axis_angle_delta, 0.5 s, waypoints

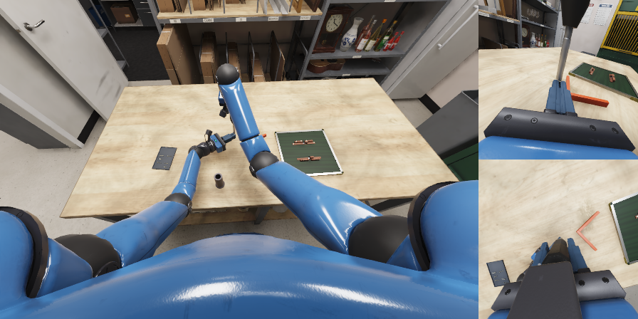R 681 -7 254, 33 -6 -94, -17 -99 0, 37. L 670 -1 82, 50 -86 -7, -86 -50 0, 2. Base. Camera 99 -4 773, 52 -3 -86, -6 -100 0

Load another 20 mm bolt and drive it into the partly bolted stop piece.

right position: -0.2 -0.3 0.1; rotation: 0.93 0.06 0.37 0.1; gripper: 2.7
left position: 0.0 0.0 0.1; rotation: -0.65 -0.75 -0.10 0.2; gripper: 0.0
base: 0.0 0.0 0.0
